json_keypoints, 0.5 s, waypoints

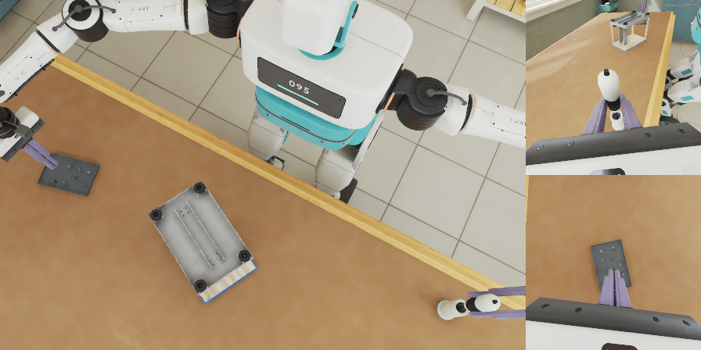R 508 -533 76, 3 27 -96, 99 -11 0, 2. L 329 551 178, 39 -68 -62, -87 -50 0, 29. Base. Camera 624 176 1220, -30 -16 -94, -49 87 0
{"right": {"points": [504.6, -565.1, 191.2, 497.4, -531.7, 75.7, 518.9, -534.1, 75.6]}, "left": {"points": [282.4, 632.3, 252.7, 307.9, 538.4, 178.3, 350.4, 562.9, 178.1]}, "base": [0.0, 0.0, 0.000]}

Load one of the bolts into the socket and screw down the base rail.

{"right": {"points": [462.3, -523.8, 223.0, 453.2, -431.9, 145.7, 473.2, -432.2, 145.6]}, "left": {"points": [295.0, 605.0, 322.4, 326.0, 515.4, 248.2, 344.2, 523.8, 248.3]}, "base": [0.2, 0.0, 0.000]}
